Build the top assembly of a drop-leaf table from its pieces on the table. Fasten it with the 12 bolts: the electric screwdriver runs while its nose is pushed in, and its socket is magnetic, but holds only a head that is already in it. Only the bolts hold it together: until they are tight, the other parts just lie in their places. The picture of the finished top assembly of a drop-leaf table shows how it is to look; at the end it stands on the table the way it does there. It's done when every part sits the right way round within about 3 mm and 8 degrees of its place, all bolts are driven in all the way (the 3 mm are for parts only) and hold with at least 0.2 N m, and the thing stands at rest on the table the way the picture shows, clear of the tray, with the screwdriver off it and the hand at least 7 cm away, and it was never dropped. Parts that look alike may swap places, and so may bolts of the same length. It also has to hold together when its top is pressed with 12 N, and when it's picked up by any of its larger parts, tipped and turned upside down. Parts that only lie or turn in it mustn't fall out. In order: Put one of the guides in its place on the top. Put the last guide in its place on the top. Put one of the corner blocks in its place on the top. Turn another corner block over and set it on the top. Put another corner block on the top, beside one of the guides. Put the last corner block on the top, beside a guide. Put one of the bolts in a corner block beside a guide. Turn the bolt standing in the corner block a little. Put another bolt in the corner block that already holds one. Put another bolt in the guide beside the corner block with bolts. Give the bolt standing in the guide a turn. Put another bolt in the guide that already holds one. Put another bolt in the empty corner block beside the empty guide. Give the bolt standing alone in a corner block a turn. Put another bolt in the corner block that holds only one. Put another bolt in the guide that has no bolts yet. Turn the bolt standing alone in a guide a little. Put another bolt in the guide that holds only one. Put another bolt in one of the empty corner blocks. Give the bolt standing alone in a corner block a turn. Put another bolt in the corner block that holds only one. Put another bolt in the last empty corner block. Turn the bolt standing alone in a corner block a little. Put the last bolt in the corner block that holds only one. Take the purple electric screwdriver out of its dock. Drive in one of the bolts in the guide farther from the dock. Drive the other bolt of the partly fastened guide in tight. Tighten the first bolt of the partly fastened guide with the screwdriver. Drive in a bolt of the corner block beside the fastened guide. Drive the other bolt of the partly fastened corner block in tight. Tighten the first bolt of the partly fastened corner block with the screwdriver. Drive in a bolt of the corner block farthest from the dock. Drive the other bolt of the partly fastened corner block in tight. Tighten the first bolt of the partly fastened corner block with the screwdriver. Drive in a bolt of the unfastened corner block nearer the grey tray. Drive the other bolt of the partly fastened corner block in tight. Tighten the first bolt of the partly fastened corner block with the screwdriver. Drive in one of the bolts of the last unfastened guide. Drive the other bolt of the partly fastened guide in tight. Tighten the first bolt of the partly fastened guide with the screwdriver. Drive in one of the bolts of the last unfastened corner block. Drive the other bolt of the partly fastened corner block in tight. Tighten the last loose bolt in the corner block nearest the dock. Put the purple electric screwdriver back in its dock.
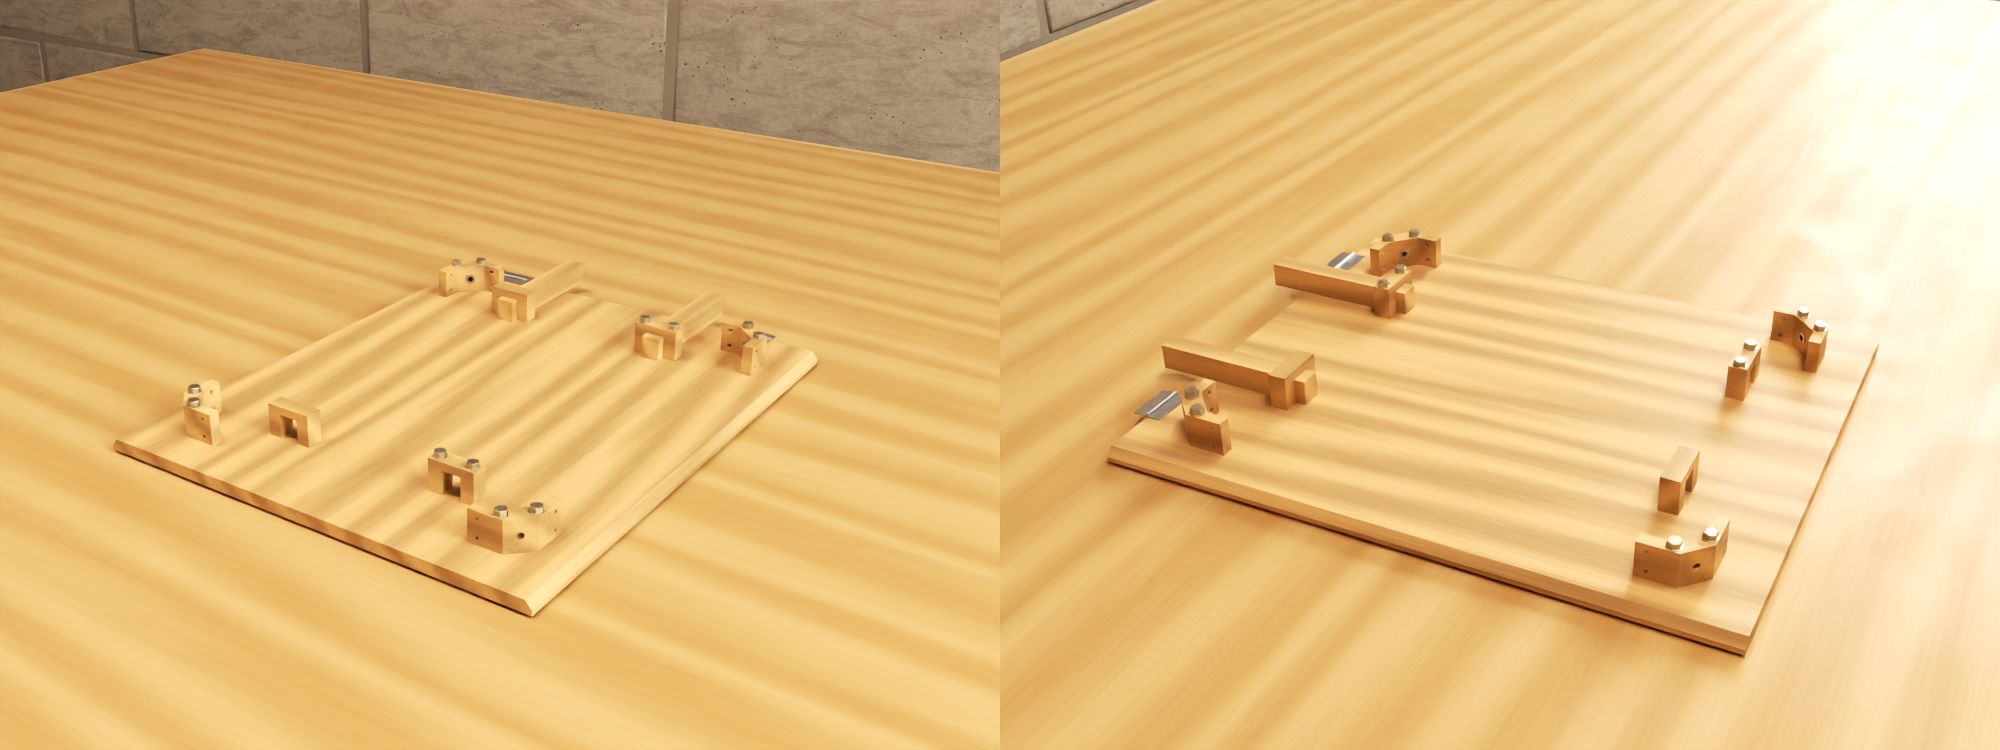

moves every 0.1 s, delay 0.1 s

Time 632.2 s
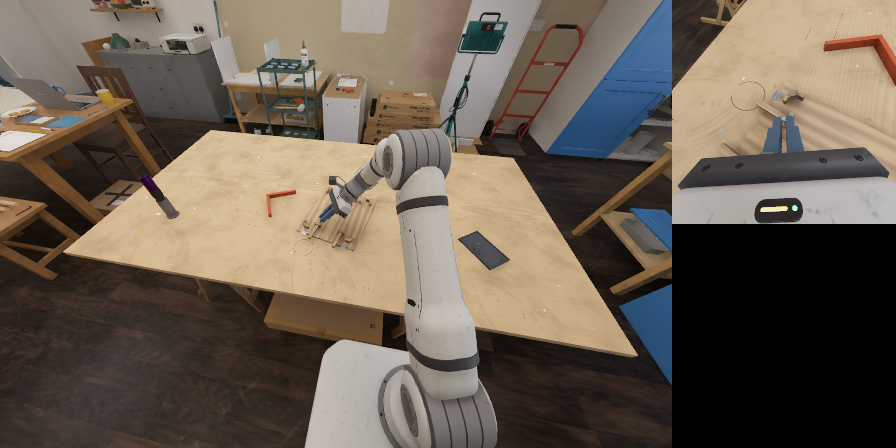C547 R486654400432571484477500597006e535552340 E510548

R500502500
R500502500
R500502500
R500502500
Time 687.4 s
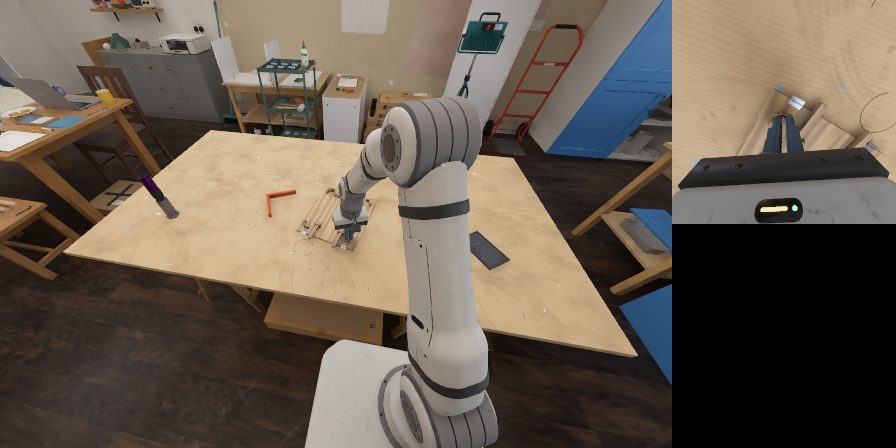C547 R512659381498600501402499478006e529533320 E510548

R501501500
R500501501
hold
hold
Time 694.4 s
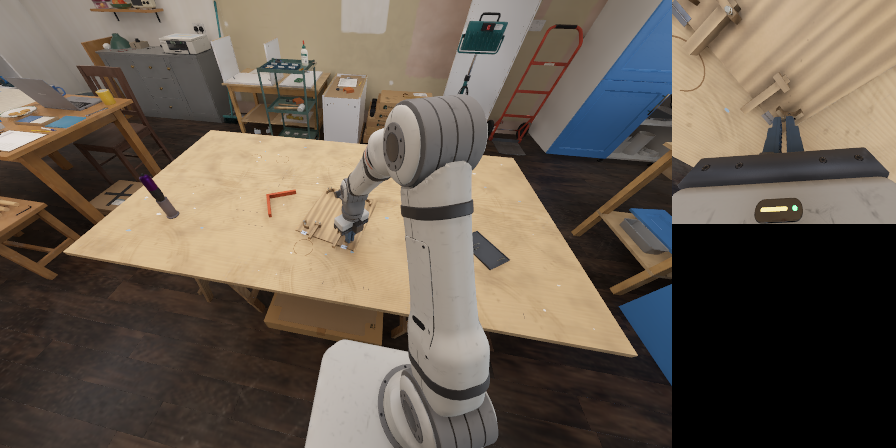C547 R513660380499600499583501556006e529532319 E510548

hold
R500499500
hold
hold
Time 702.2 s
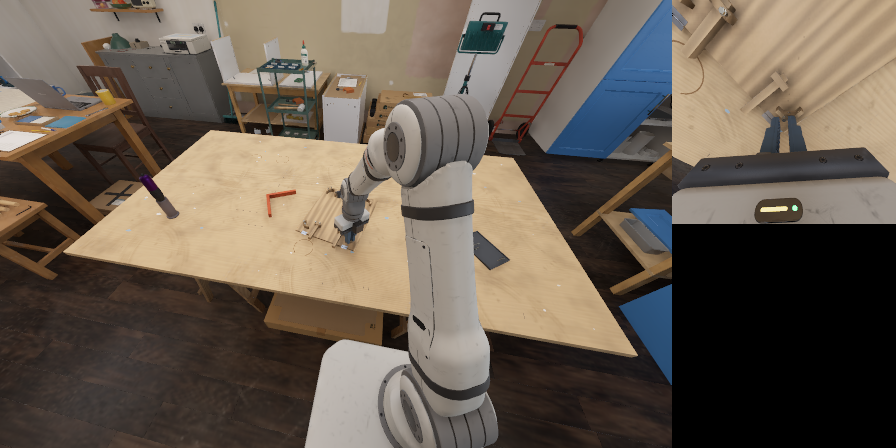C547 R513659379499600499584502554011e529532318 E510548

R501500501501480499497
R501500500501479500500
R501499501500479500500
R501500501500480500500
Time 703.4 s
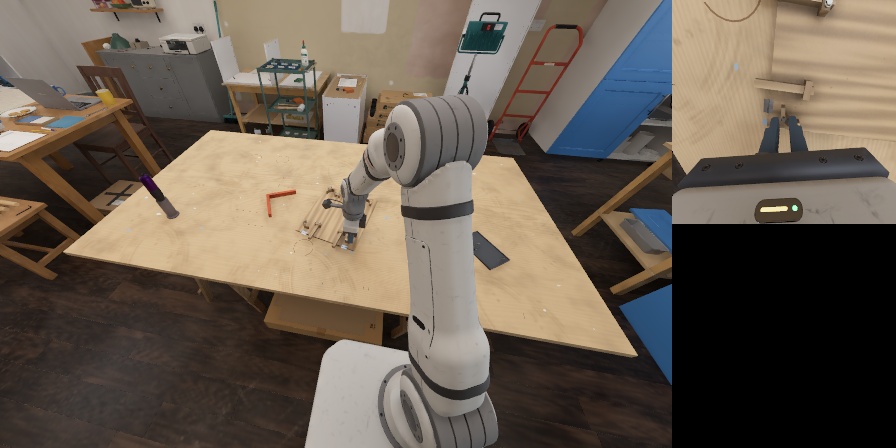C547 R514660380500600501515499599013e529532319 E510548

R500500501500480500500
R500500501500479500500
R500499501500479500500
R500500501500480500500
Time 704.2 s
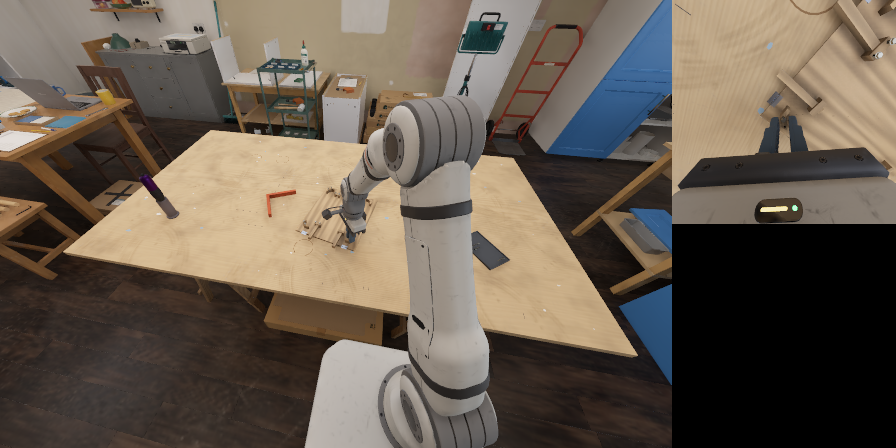C547 R513660381500600501458499591013e529533319 E510548

R500500501500479500500
R500500500500480500500
R500499500500480500500
R499499500500480500500
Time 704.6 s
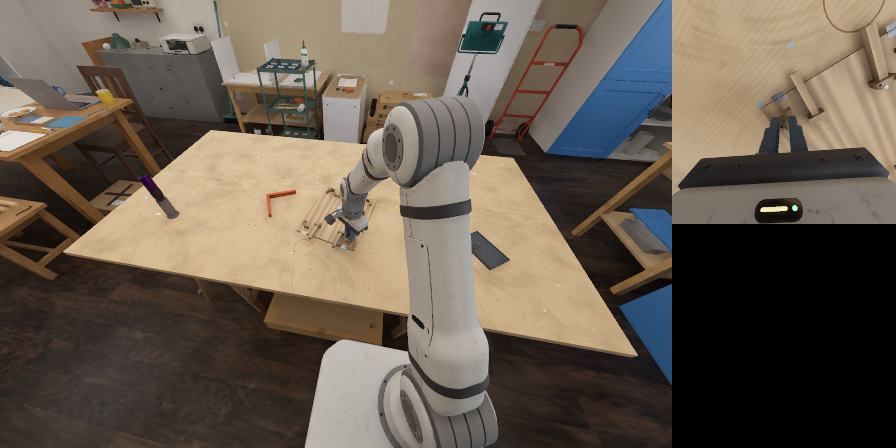C547 R513660381500600501433499575013e529533320 E510548

R499500501500479500500
R499500501500479500500
R499500501500480500500
R499500500500480500500
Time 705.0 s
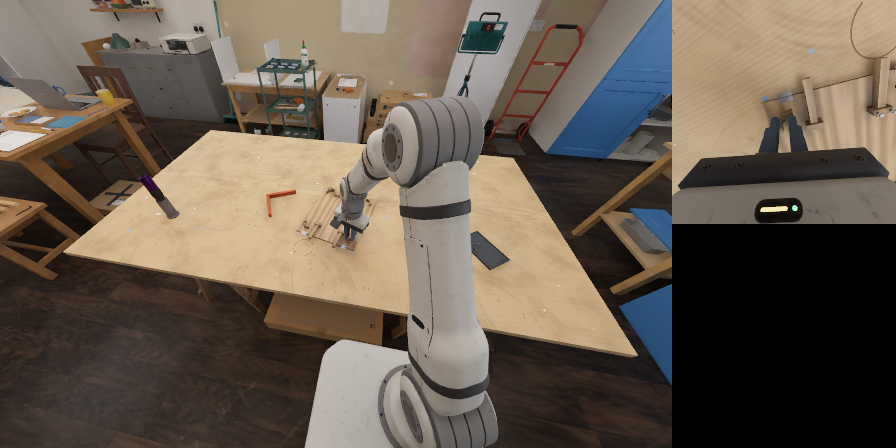C547 R513660381500600501415499552013e529533320 E510548

R499500500500479500500
R499500500500479500500
R499500500500480500500
R499500500500480500500
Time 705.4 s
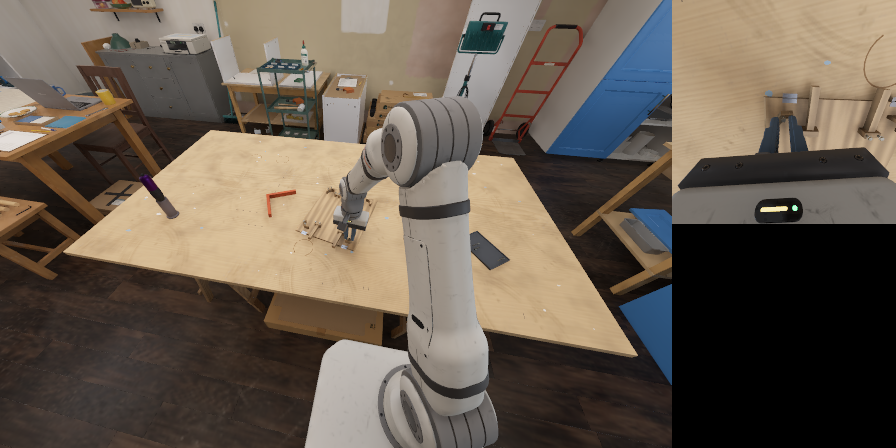C547 R513660381499600501403499525013e529533320 E510548

R499499500500479500500
R498499500500479500500
R498499500500480500500
R499500500500482500500
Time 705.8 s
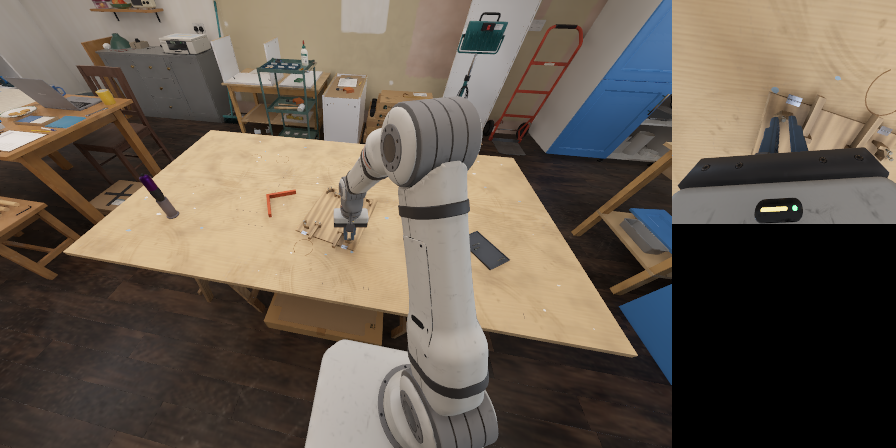C547 R512659381499600501400499496013e529533320 E510548

R500500500500488500500
hold
R500500499
R500500499500501500487
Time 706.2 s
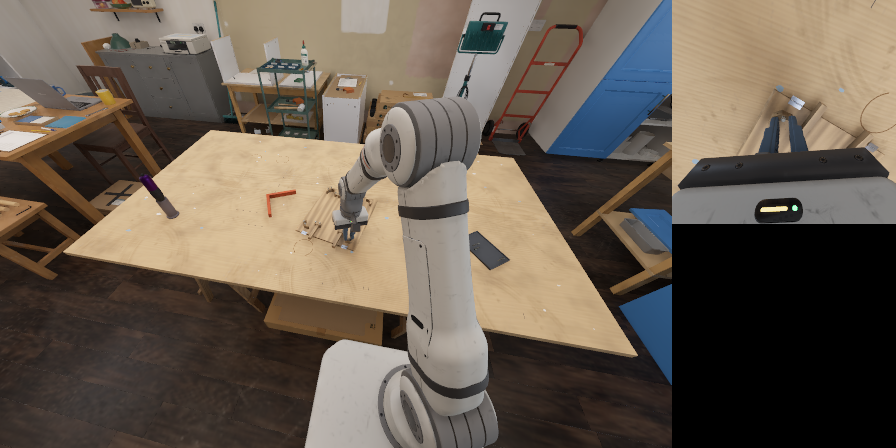C547 R512659381499600501402499478013e528533320 E510548

hold
hold
hold
hold
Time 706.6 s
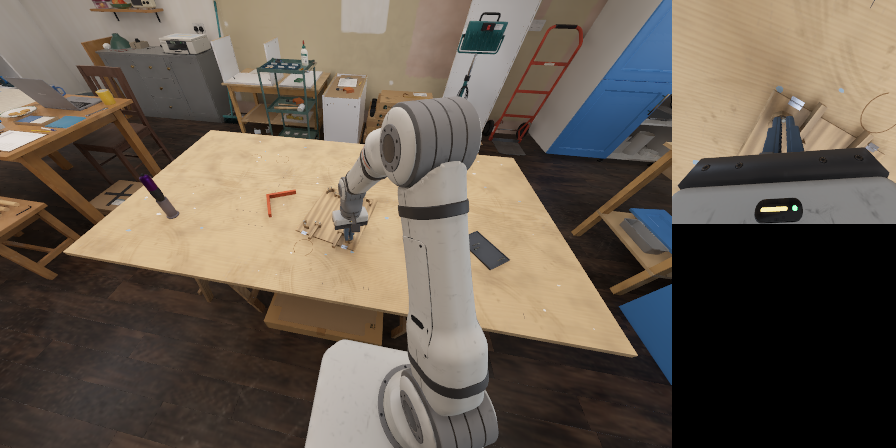C547 R512660381499600501402499479006e528533320 E510548

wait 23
R499500501500500502500
R499500501500500503500
hold
R500501500500500501500
hold
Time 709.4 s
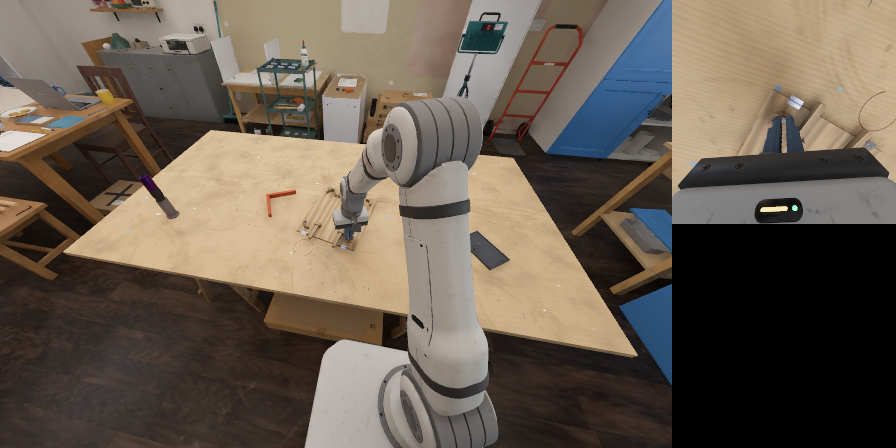C547 R512660381497600501402497479006e529533320 E510548

hold
R500500500
hold
R501500499
R500500498
hold
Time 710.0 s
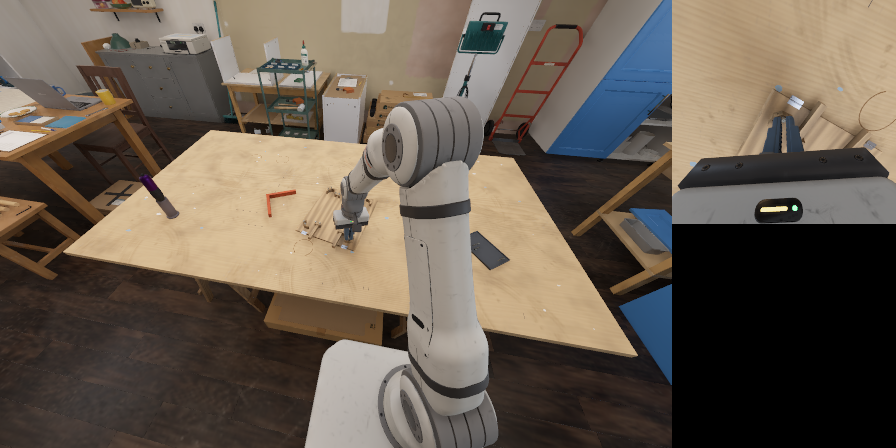C547 R512660381496600501402496479006e529533320 E510548

R499501499
R498501500
R498501501
hold
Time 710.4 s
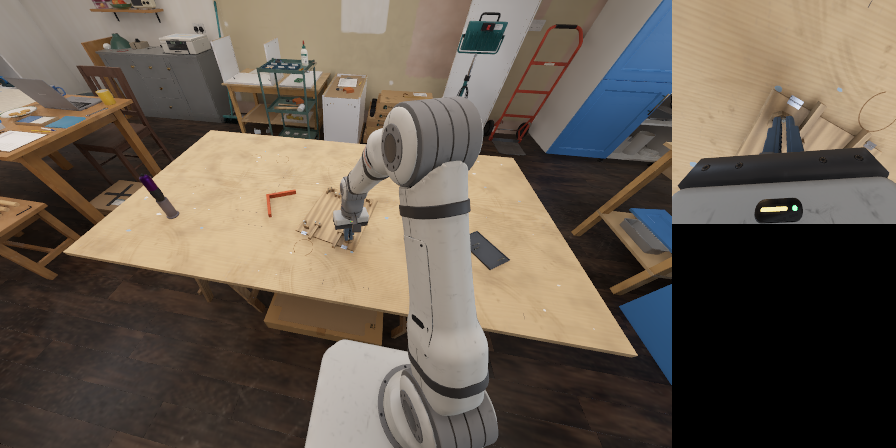C547 R512660381496600501402497479006e529533320 E510548

R500501502
R501501502
hold
R502501501
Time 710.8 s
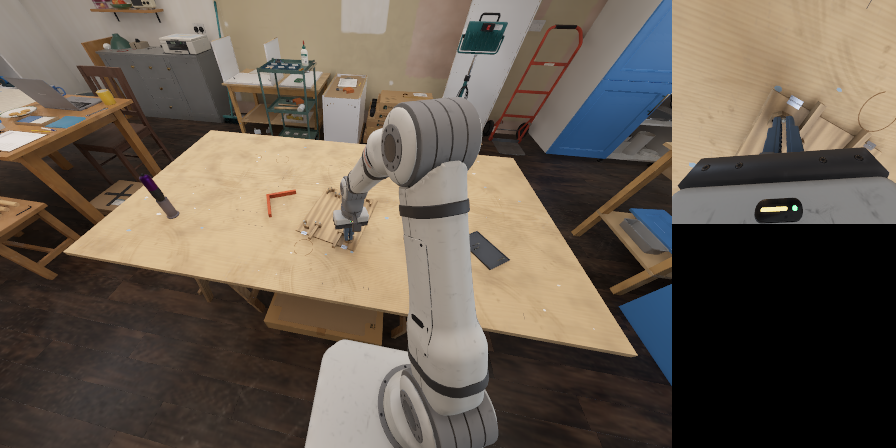C547 R512660382496600500402496479006e529534321 E510548

R501501500
R500501499
R499501499500500500500
hold
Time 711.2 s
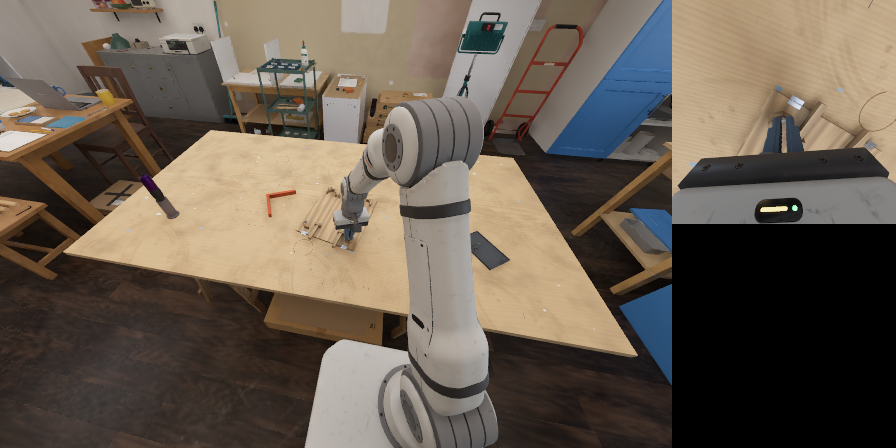C547 R512660381496600501402496479006e529533320 E510548

R498501500
R498501501
hold
R500501502
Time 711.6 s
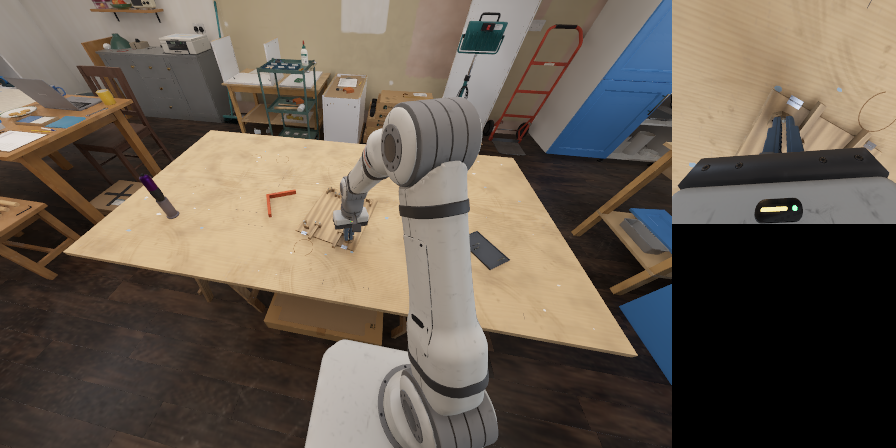C547 R512660381496600500402496479006e529534320 E510548

R501501502
R501501501
R500501500
hold
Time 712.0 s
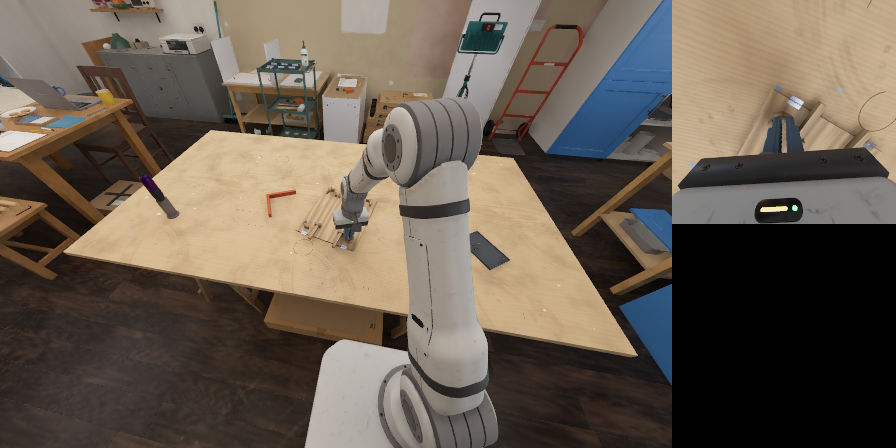C547 R512660381496600500402496479006e529534321 E510548

hold
hold
hold
hold
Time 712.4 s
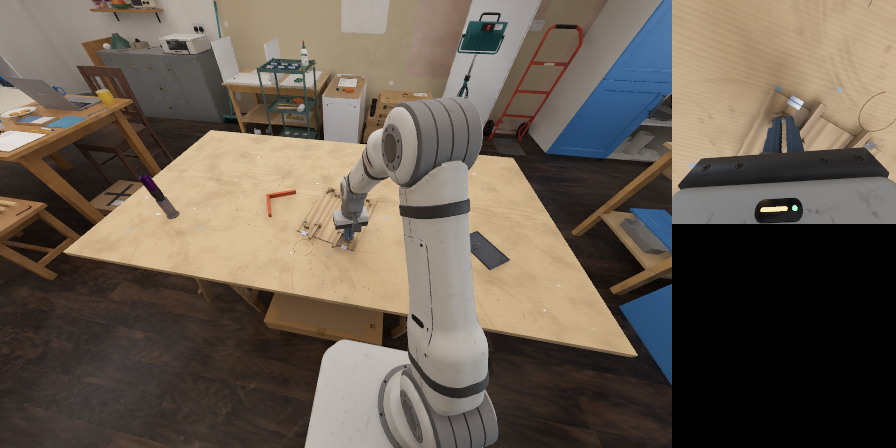C547 R512660381496600500402496479006e529533320 E510548

hold
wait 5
R500501500499503500500
R500502500497510499500
R501502500496516499500
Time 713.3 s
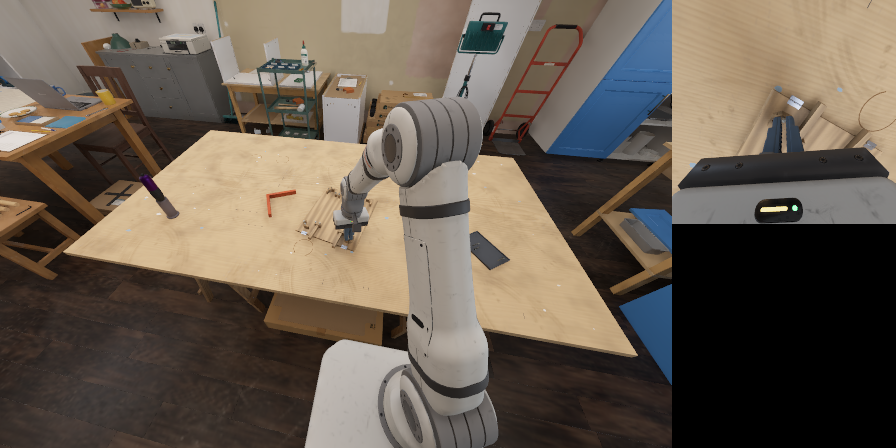C547 R512660381496600500402496480006e529534320 E510548

R501502500497519500500
R501502500499520500500
R501502499500521500500
R501502499500520500500
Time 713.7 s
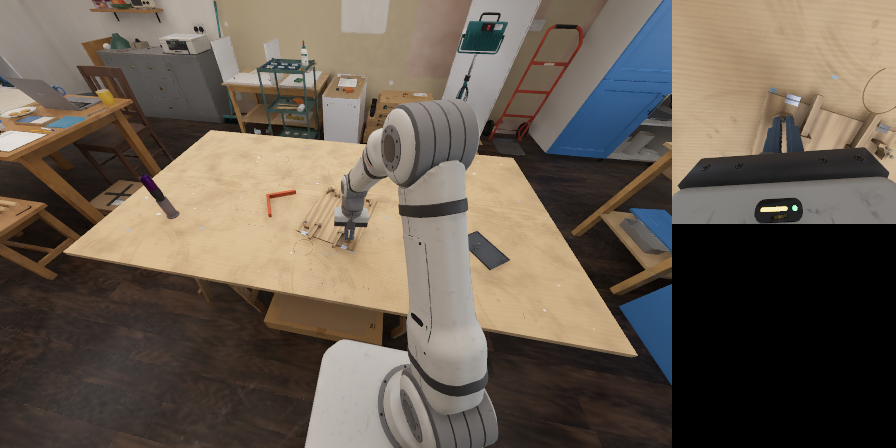C547 R512660382496600497400496501006e529534322 E510548

R501502499499520500500
R501502499499520500500
R501502499500520500500
R500502499500520500500
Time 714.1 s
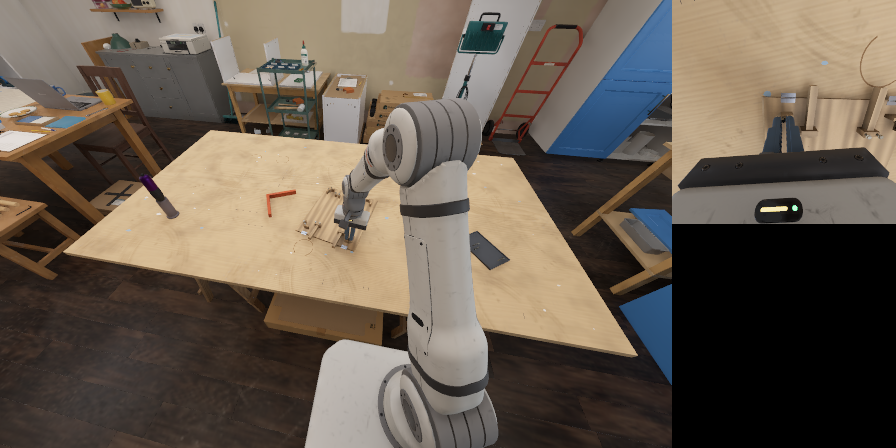C547 R513660382495600498405496532006e530534321 E510548

R500502499500520500500
R500502499499520500500
R500502499500520500500
R500502499500520500500
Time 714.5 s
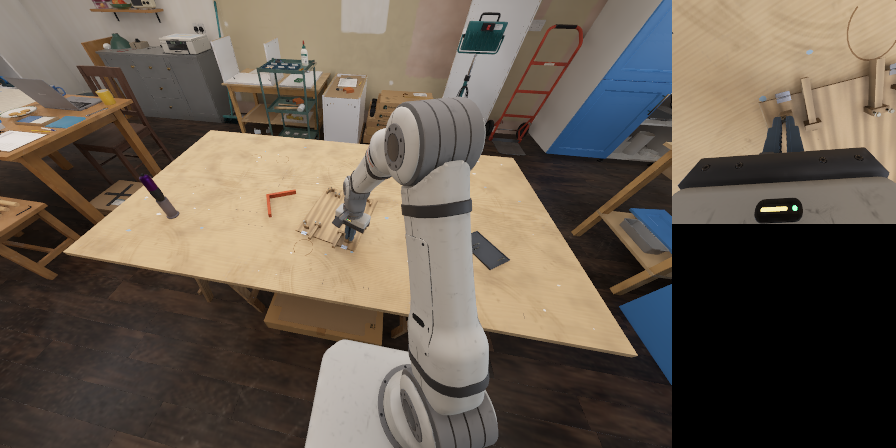C547 R513660382495600500418496557006e530534321 E510548

R500502499500520500500
R500502499499520501500
R500502499499520501500
R500502499500520500500
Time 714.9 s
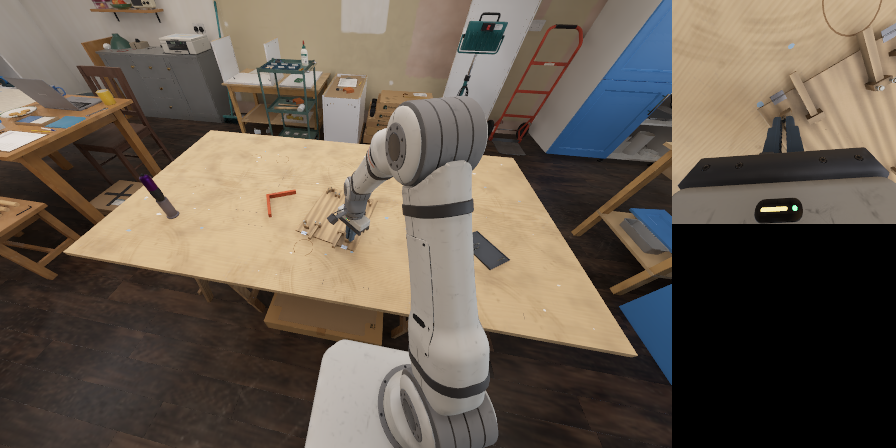C547 R513660381495600501437496577006e530533320 E510548

R499502499500520500500
R499502499500520500500
R499502499500520500500
R499502499500520500500
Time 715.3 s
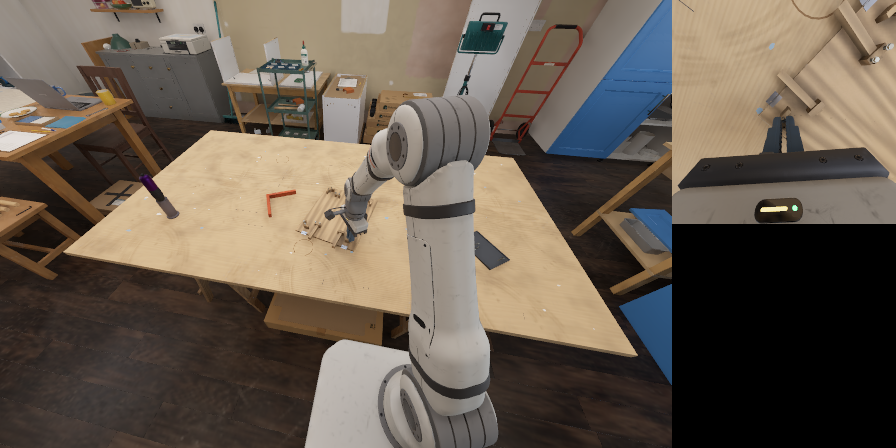C547 R513660381495600502461496592006e530533320 E510548

R499502499500520501500
R499502499500520501500
R498502499500520501500
R498502499500520500500
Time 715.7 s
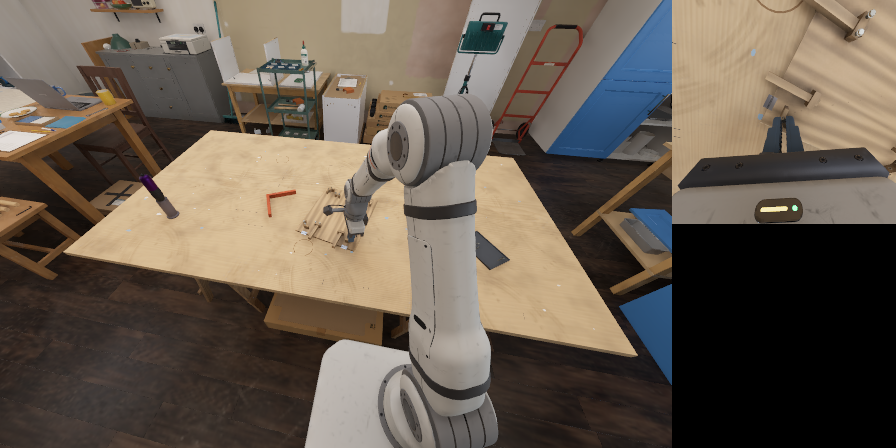C547 R513660381496600504487496599006e530532319 E510548

R498502499500520500500
R498502499500520501500
R498502499500520501500
R498502500500520501500
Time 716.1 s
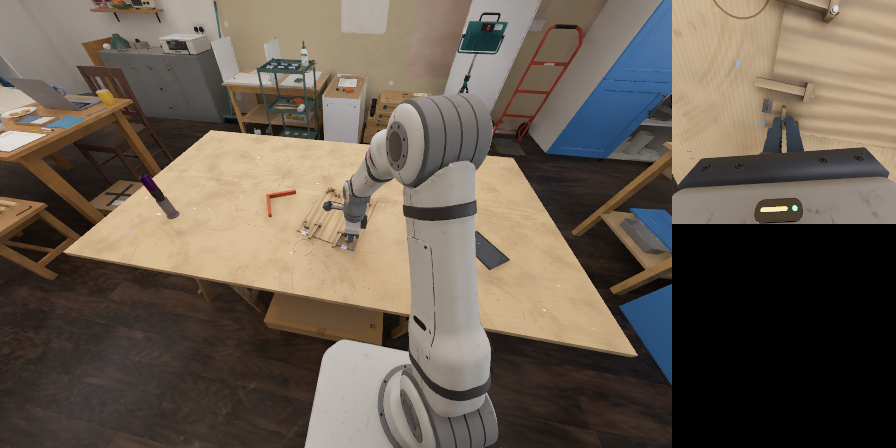C547 R513660381497600505515496599006e530532318 E510548

R498502500500520501500
R498502500500520501500
R498502500500520501500
R498502500500520501500
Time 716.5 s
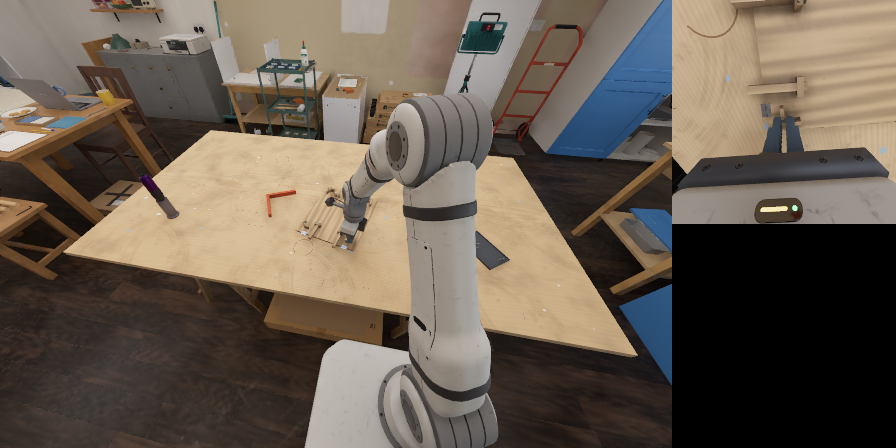C547 R513660380498600505539496592006e530532318 E510548

R498502500501520501500
R498502500501520500500
R498502500500520500500
R498502500500520501500
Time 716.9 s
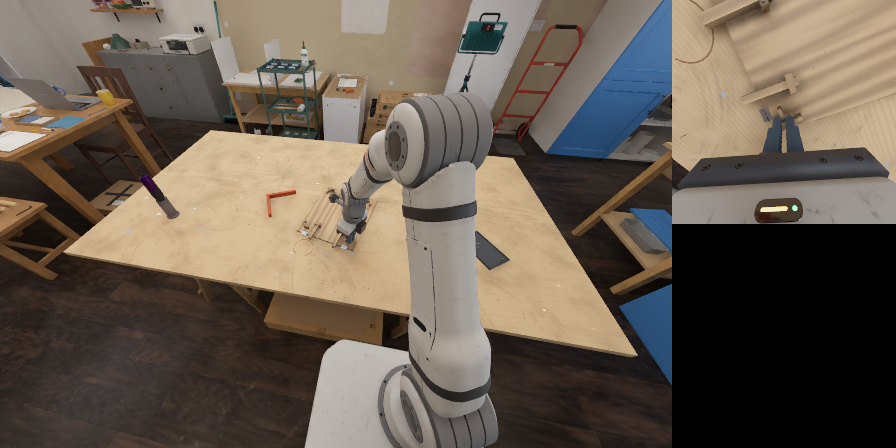C547 R513660380500600505565496576006e529531318 E510548

R498501500500520501500
R498501501501517500500
R498499501500510500500
hold
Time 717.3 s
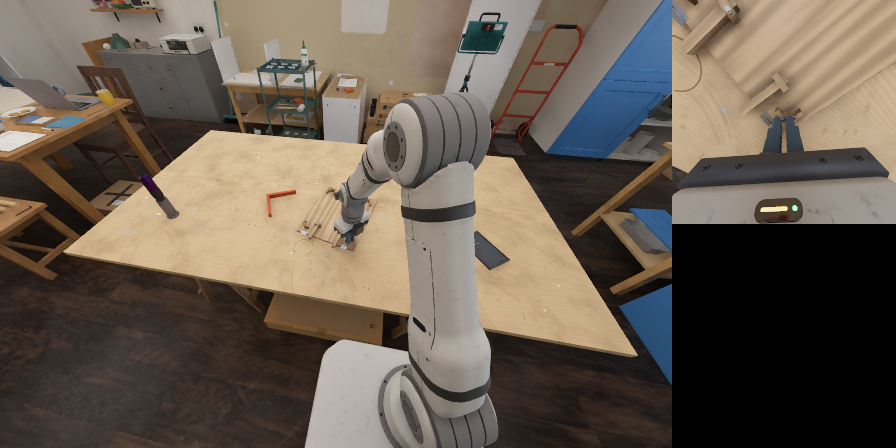C547 R513660380501600505583496556006e529531317 E510548

hold
hold
hold
hold
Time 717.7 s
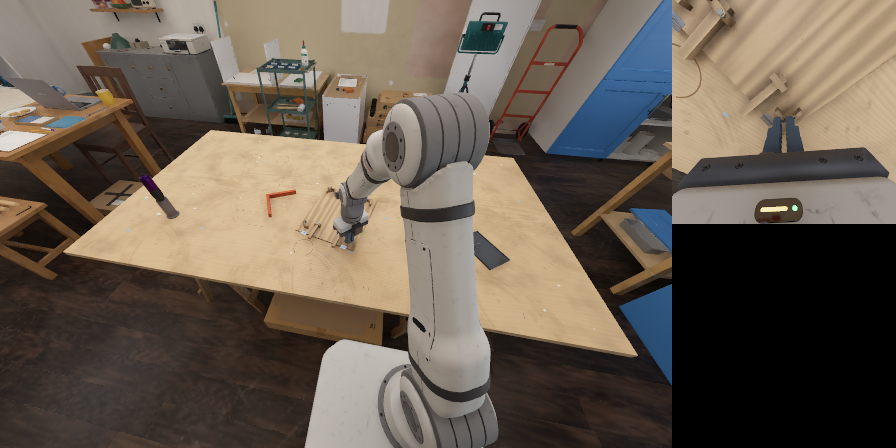C547 R513660380501600505585497553006e529531317 E510548

hold
hold
hold
hold
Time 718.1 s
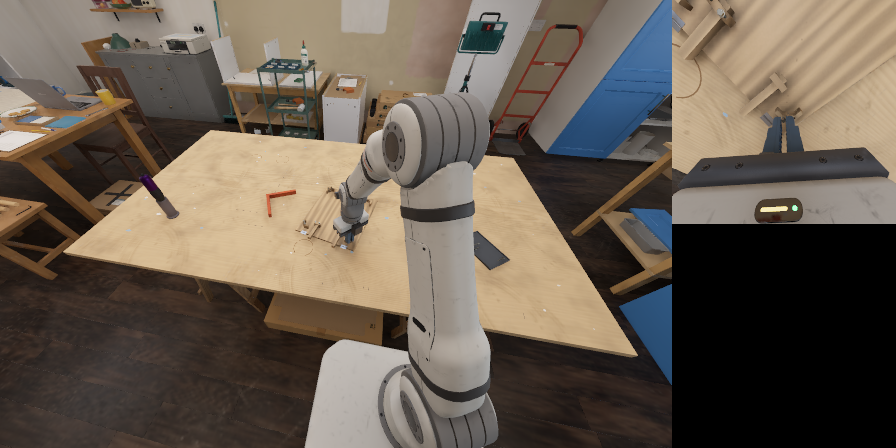C547 R513660380501600505585497553006e529531317 E510548

hold
hold
hold
hold
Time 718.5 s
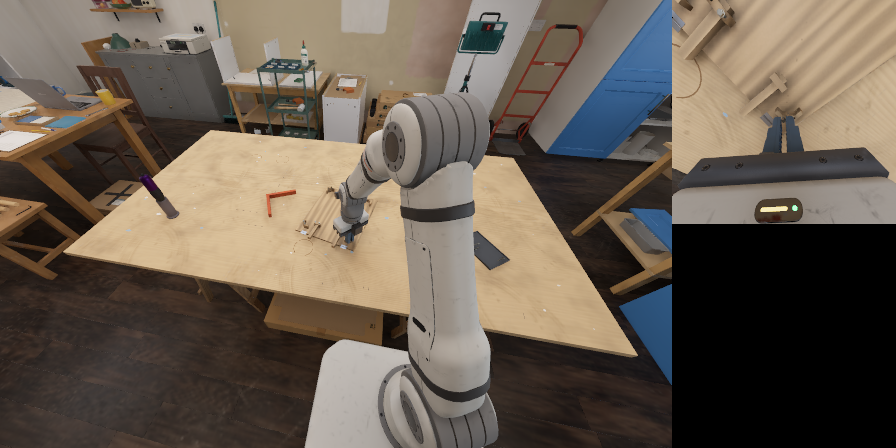C547 R513660380501600505585497553006e529531317 E510548

hold
hold
hold
hold
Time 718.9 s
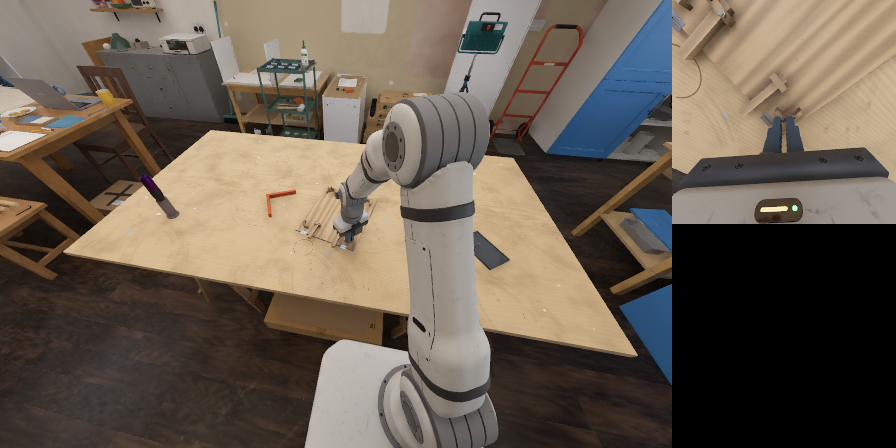C547 R513660380501600505585497553006e529531317 E510548

R500500500501500500514
R500500500501500500505
hold
hold
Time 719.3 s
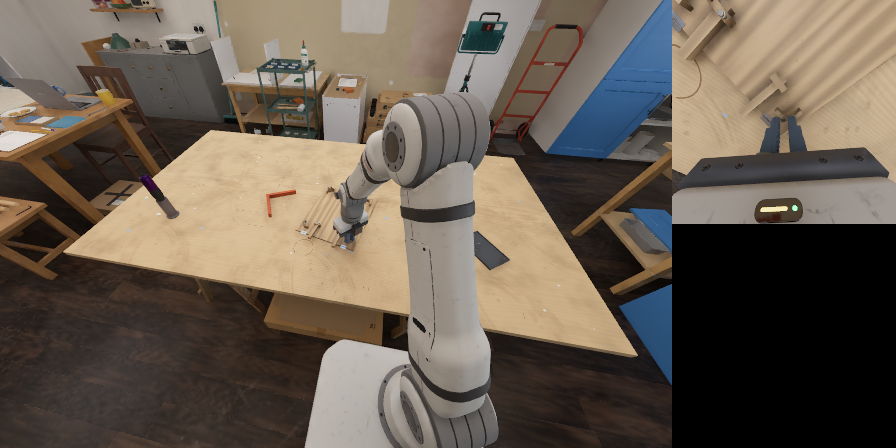C547 R513660380501600506585496553015e529531317 E510548

hold
hold
hold
hold
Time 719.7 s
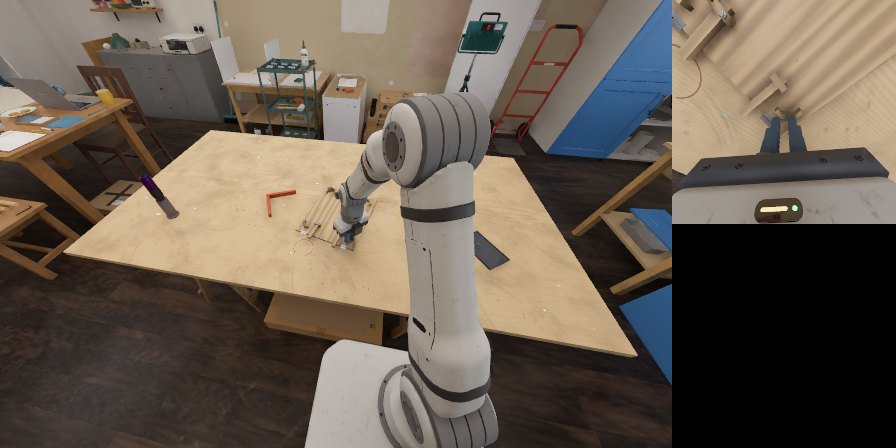C547 R513660380501600506585496553011e529531317 E510548

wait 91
R502496500500500500504
R506489500500498499500
R515486500501495498500
R528491499502489495497
R540497498502485493500
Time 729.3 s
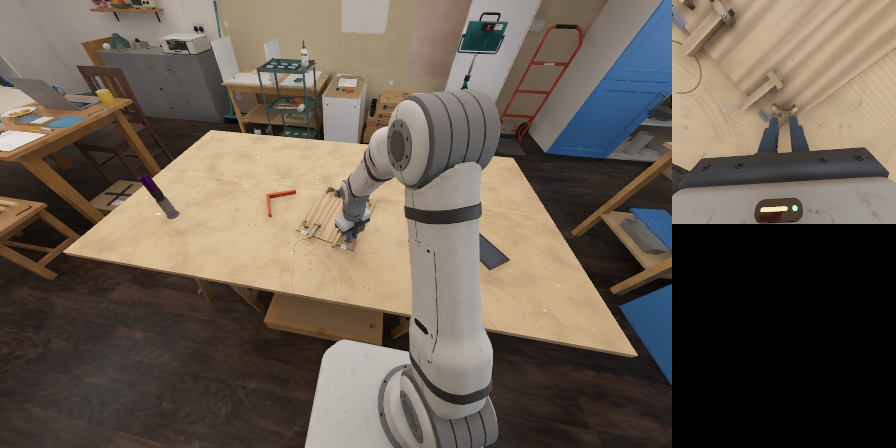C547 R515657380502600506583495556015e530530315 E510548

R546499497502483491500
R548498498502482491500
R548498498502482491500
R548499498501482491500
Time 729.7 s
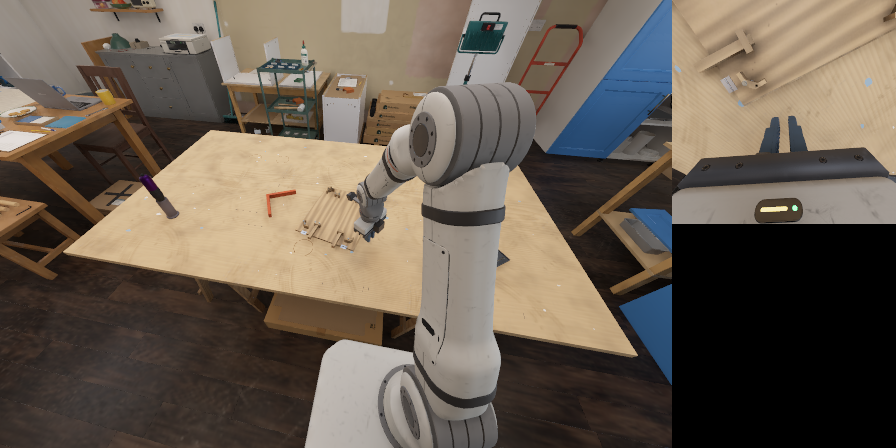C547 R530656379510599510569486571012e536527312 E510548

R548498498501483490500
R548498498500483489500
R548498498500483489500
R548499498499483490500
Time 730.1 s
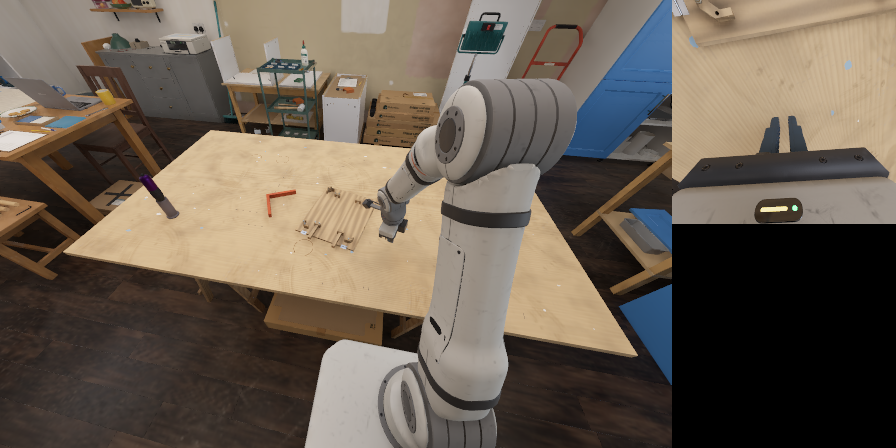C547 R552655378520597516544476586012e543526311 E510548

R548499498499483490500
R548498498499483489500
R547498498498483488500
R547497498498484488500
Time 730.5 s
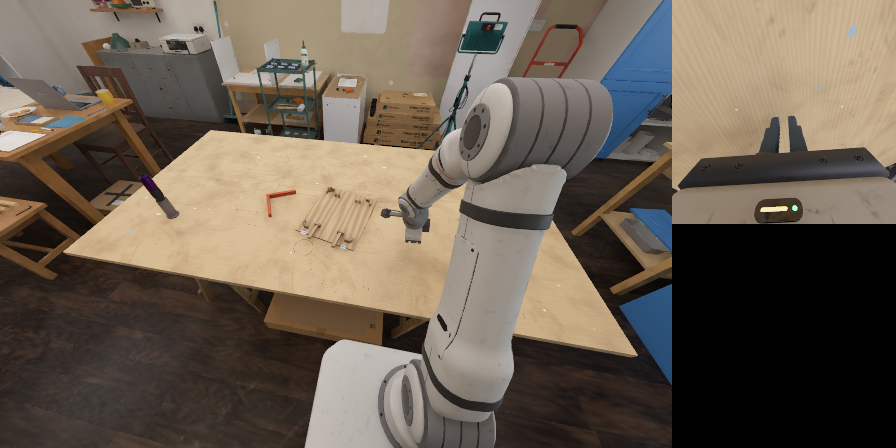C547 R569655377528594520522473594012e549525310 E510548

R547497499498484488500
R548497499497484488500
R548498498496484488500
R548498498496485488500
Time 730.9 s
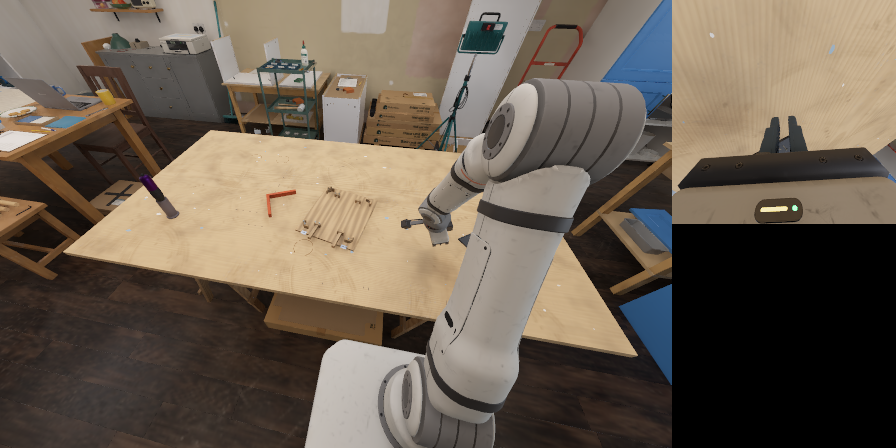C547 R589654376538589525495475597012e556526309 E510548

R547497498496485488500
R547496498496485487500
R547497498495485487500
R545499498495486488500
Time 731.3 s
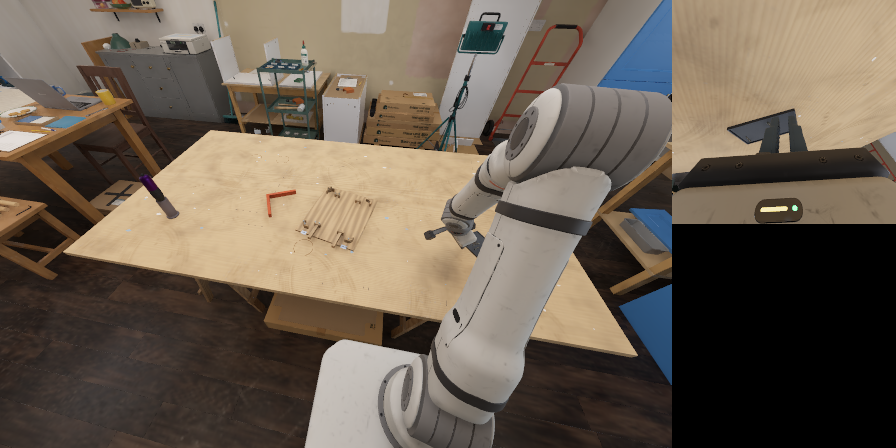C547 R608653375546584529470484594012e564527309 E510548

R540504499495488489500
R530509499496491491500
R517514500498495494500
R507514500
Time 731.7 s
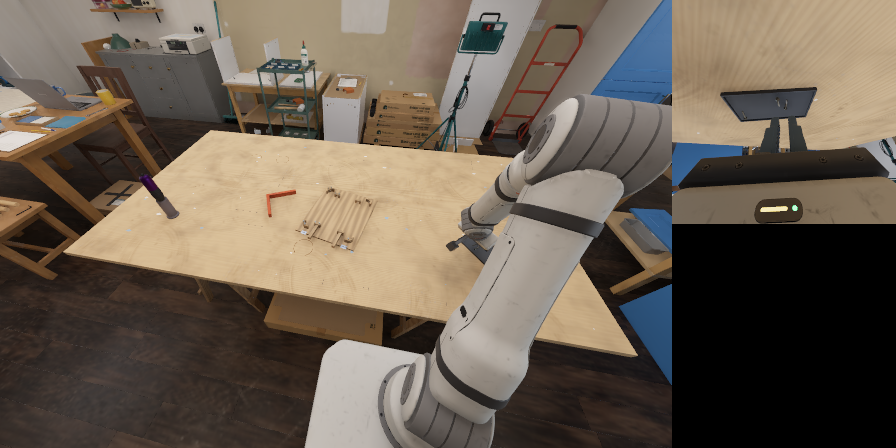C547 R627655374554577533450498587012e571531311 E510548

R502508500
hold
hold
hold
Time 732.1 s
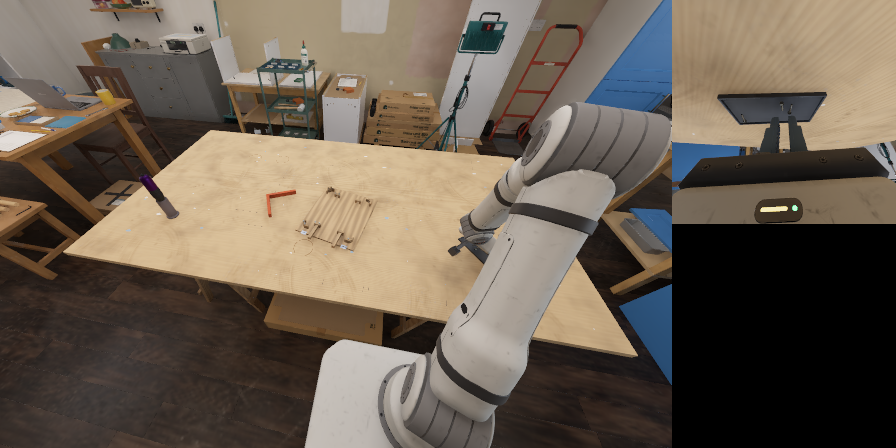C547 R629659374555576534449499586012e574533314 E510548

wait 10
R500501500
R499506499
R499511498
R499512498500499500500
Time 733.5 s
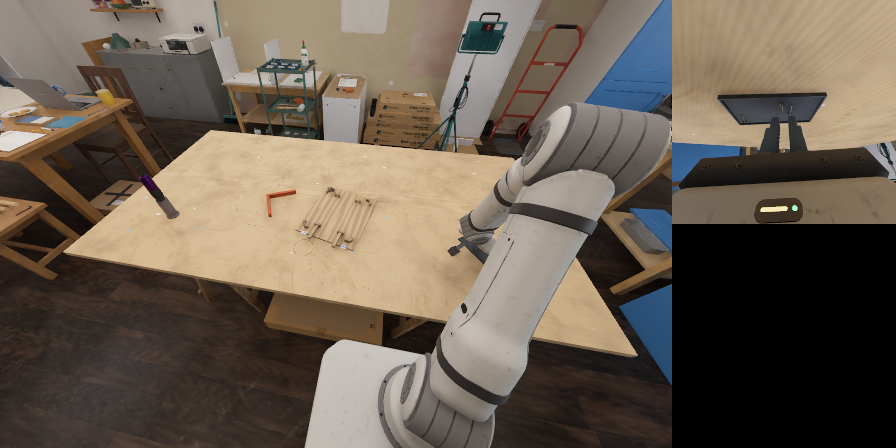C547 R629659374555576534449499586012e574534314 E510548

R500510499
R500508499
R500507500
R500505500
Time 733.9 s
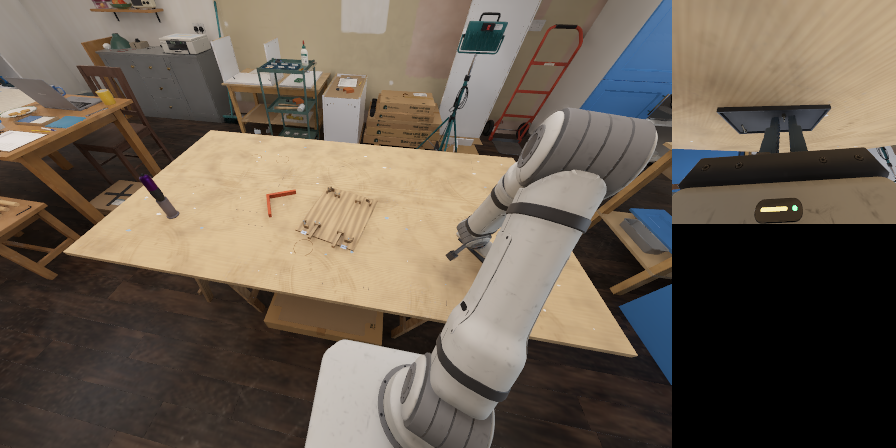C547 R629664374555576534448499586012e576536317 E510548

hold
hold
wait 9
R500502500500500500488
hold
